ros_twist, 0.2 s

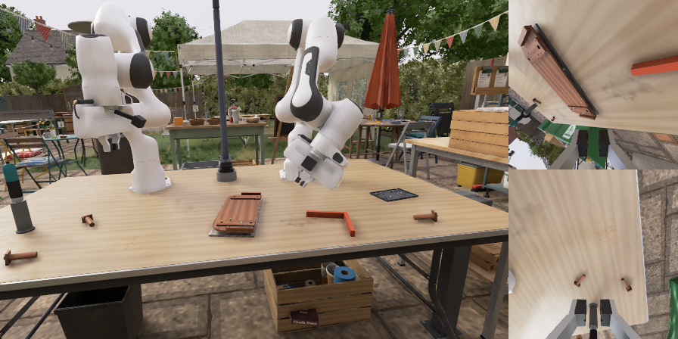R 519 -329 271, 0 0 -100, 96 -28 0, 15. L 514 221 128, -6 -57 -82, 64 61 -47, 11. Camera 1301 -38 380, -96 13 -25, 14 99 -3

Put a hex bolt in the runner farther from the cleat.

right_twist: {linear: {x: 0.000, y: 0.000, z: 0.000}, angular: {x: 0.00, y: 0.00, z: 0.00}}
right_gripper: {position: 0.015}
left_twist: {linear: {x: -0.057, y: 0.144, z: 0.004}, angular: {x: -0.14, y: 0.51, z: 1.17}}
left_gripper: {position: 0.011}
